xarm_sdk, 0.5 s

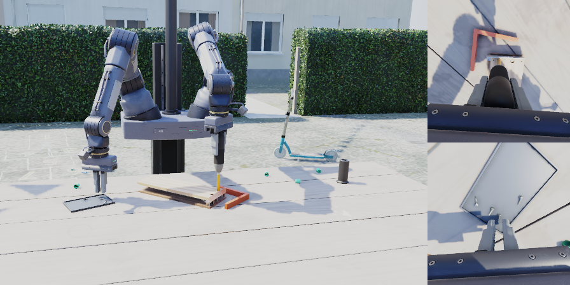R 480 -331 35, 0 0 -100, -47 -88 0, 12. L 582 63 183, 0 1 -100, 68 -73 0, 36. Base. Camera 1902 -309 538, -94 25 -23, 25 97 2
right.set_servo_cartesian([480.1, -330.8, 35.2, -179.7, 0.0, -27.9])
right.set_gripper_position(91)
left.set_servo_cartesian([582.3, 62.9, 182.5, -179.8, -0.3, 43.2])
left.set_gripper_position(279)
base.move(0.0, 0.0, 0.0)

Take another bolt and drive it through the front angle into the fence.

right.set_servo_cartesian([480.1, -330.8, 35.3, -179.7, 0.0, -27.9])
left.set_servo_cartesian([582.0, 63.0, 176.5, -180.1, -0.2, 43.2])
left.set_gripper_position(152)
base.move(0.1, 0.1, 0.0)
